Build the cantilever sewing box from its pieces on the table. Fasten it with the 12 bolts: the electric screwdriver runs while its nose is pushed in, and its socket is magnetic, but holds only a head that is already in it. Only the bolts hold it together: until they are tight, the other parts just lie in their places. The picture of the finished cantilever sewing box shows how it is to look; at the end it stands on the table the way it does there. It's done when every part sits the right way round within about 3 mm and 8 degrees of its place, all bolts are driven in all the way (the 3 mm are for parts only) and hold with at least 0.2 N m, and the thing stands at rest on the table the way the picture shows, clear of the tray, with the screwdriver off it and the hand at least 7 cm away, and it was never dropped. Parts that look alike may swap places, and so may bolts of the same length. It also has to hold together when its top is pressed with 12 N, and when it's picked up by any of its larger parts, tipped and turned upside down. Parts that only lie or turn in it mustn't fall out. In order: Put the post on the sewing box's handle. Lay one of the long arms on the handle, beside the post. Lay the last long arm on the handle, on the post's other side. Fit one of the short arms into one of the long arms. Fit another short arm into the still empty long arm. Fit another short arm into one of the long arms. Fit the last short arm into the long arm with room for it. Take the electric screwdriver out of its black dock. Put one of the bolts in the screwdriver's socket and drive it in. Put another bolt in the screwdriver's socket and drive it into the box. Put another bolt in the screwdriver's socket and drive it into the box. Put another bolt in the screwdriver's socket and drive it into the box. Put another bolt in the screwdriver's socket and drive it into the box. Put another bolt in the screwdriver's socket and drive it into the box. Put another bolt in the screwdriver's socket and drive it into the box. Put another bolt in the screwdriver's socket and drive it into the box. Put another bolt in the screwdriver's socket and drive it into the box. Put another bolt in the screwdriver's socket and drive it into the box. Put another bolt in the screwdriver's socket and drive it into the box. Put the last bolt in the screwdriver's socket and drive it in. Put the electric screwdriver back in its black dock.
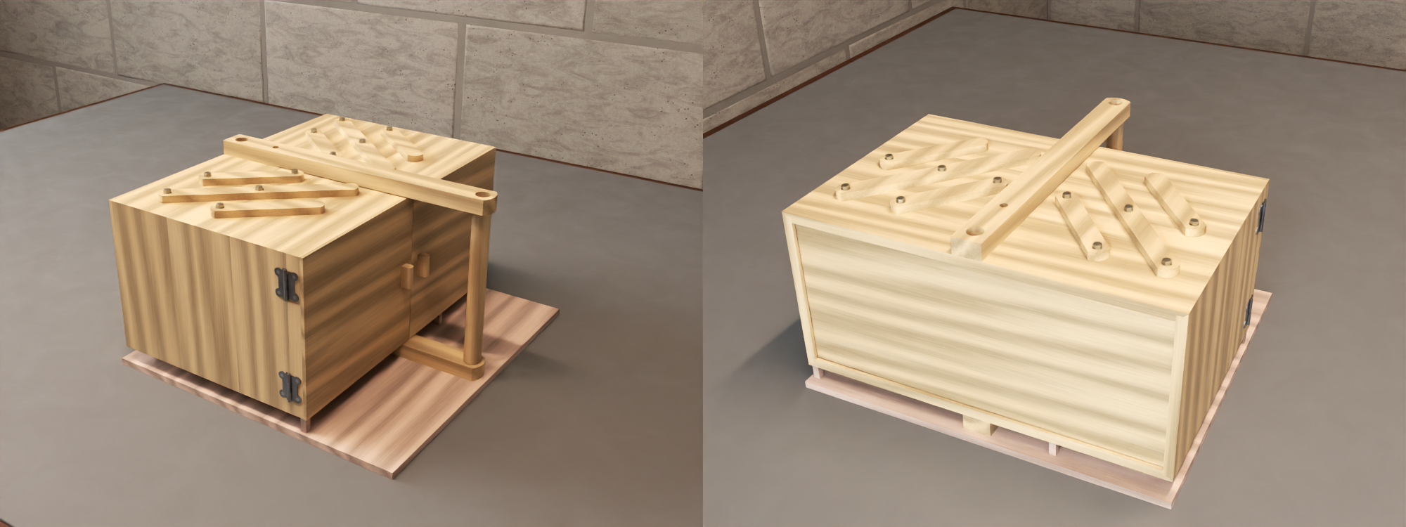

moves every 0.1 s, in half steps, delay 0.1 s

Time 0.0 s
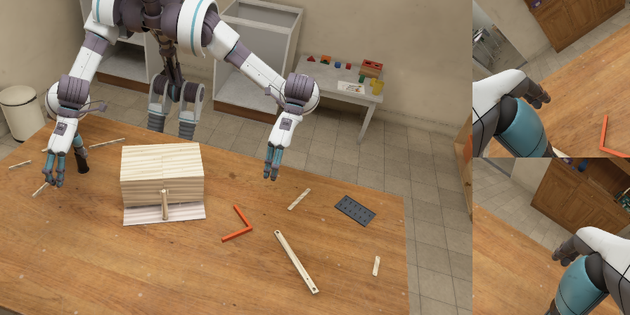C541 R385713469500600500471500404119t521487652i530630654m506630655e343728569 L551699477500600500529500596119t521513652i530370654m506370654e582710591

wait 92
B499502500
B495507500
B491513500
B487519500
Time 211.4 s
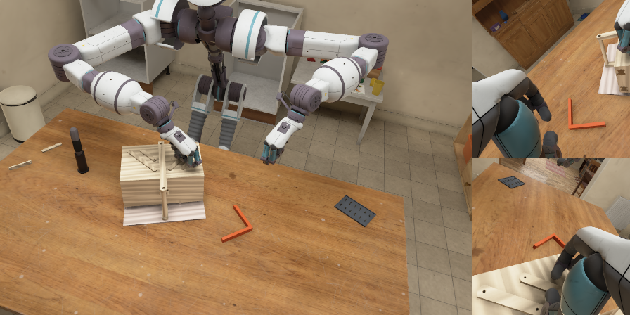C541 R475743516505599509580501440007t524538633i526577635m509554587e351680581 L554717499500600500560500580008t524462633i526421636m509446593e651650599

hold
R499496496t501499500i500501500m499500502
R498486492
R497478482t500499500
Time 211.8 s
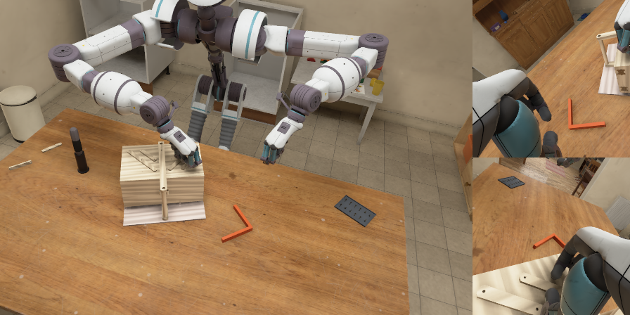C541 R474743516505599509580501440007t524538633i526577635m509555592e351680581 L554717499500600500560500580008t524462633i526421636m509446593e651650599

R493474471
R493474462e507482489
R492476459
R493480464
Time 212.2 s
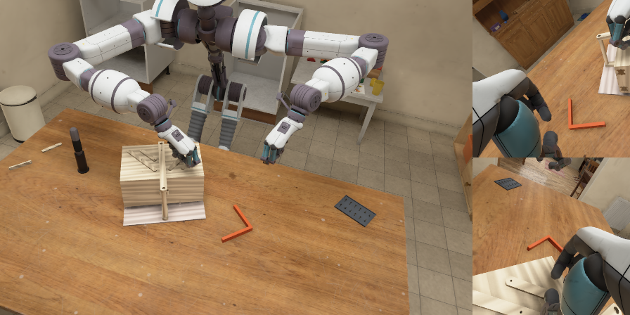C541 R473738510505599509580501440008t524537633i526578635m508554592e352677580 L554717499500600500560500580008t524462633i526421636m509446593e651650599

R494486473
R495492483
hold
hold
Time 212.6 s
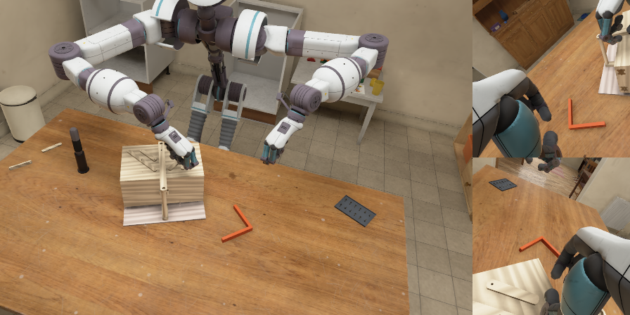C541 R472735504505599509580501440008t524537633i526578635m508554592e354676578 L554717499500600500560500580008t524462633i526421636m509446593e651650599

hold
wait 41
R496498501500502500500
R484496503
R468494504500504500500
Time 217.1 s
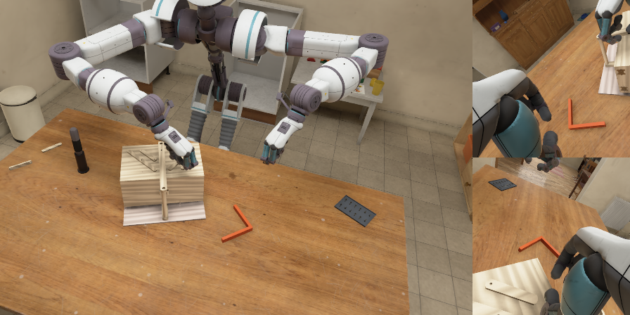C541 R472735504505599509580501440008t524537633i526578635m508554592e353676578 L554717499500600500560500580008t524462633i526421636m509446593e651650599

R445492506500504500500e465490536
R426488510500506500500
R409482511500508500500
R400482514500508500500e443490568
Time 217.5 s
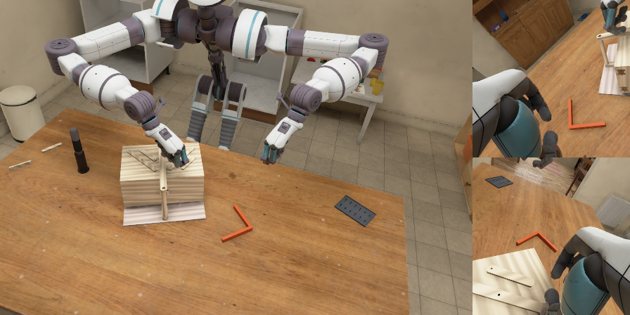C541 R462733505505600508578501438008t524537633i526578635m508554592e347674585 L554717499500600500560500580008t524462633i526421636m509446593e651650599

R396480515500506500500
R395482513500506500500
R393484514502506499500e453488571
R391484513502506499500
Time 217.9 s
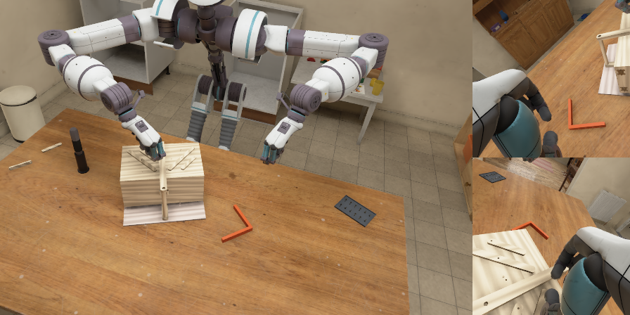C541 R441729508506600507575500434008t524537633i526578635m508554592e336673600 L554717499500600500560500580008t524462633i526421636m509446593e651650599

R391484514502506501500
R393486514501506502500
R395490511501506502500e470490566
R392494510500506500500
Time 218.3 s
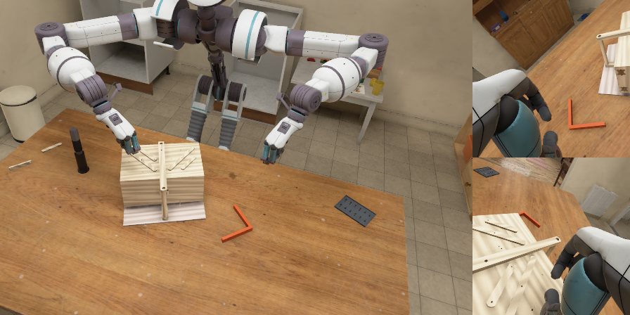C541 R418726511506600507572501431008t524537633i526578635m508554592e327672614 L554717499500600500560500580008t524462633i526421636m509446593e651650599

R393496512502506499500
R393502514502506499500e480498558
R393502512501506502500
R391500513501506502500
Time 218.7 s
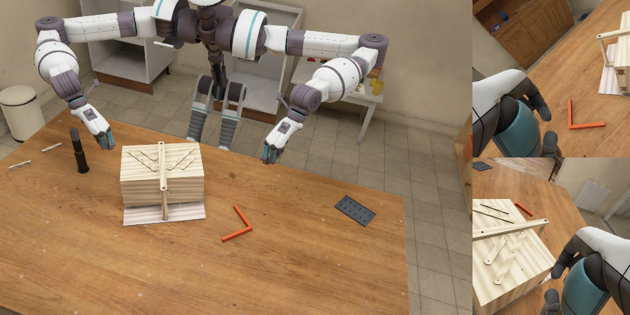C541 R396725514507599507569500427008t524537633i526578635m508554592e322671628 L554717499500600500560500580008t524462633i526421636m509446593e651650599

R392502516
R392498516500504500500e487494546
R393496514500506500500
R393496512501506502500
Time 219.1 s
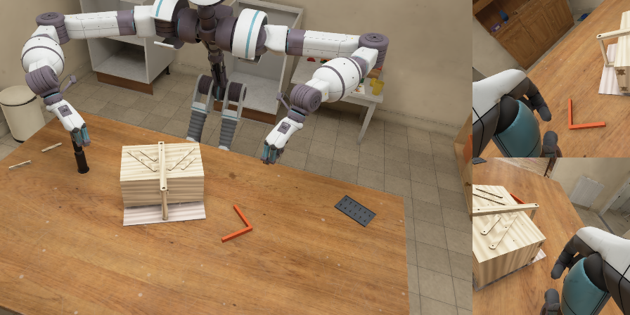C541 R374725517507599507566500425008t524537633i526578635m508554592e319670638 L554717499500600500560500580008t524462633i526421636m509446593e651650599

R390498511501506502500
R391508513502506501500e497496524
R393510512500506500500
R395514513500506500500
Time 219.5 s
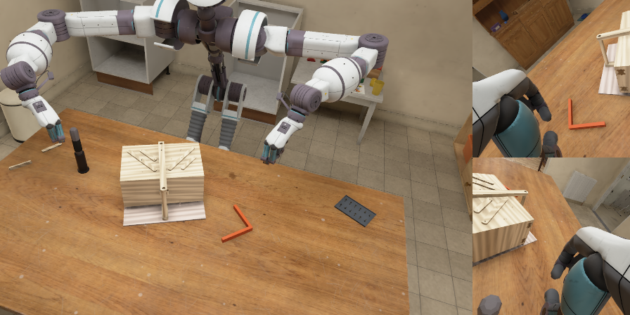C541 R351725519507599507563501422008t524537633i526578635m508554592e318670645 L554717499500600500560500580008t524462633i526421636m509446593e651650599

R396526515
R397528511501506502500e500504506
R399532510501506502500
R400536510501506502500
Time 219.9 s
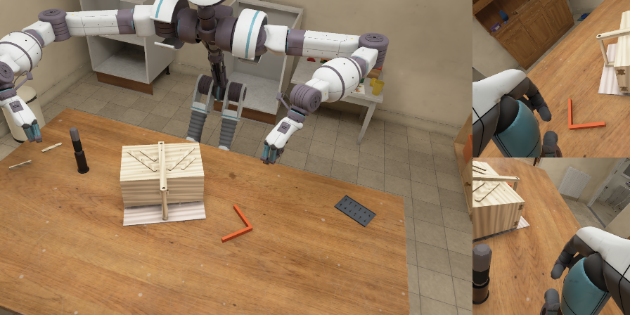C541 R330729522508599507560500420008t524537633i526578635m508554592e318671648 L554717499500600500560500580008t524462633i526421636m509446593e651650599

R405548512501506502500
R411554510501506502500e501512491
R418564513501506502500
R424570511
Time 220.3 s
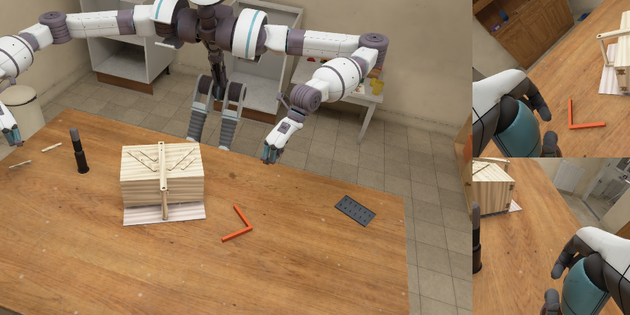C541 R310739524508599507557501418008t524537633i526578635m508554592e318674647 L554717499500600500560500580008t524462633i526421636m509446593e651650599

R428576512499504502500
R434586510501506502500
R440590508501506502500e512532469
R447588506501506502500
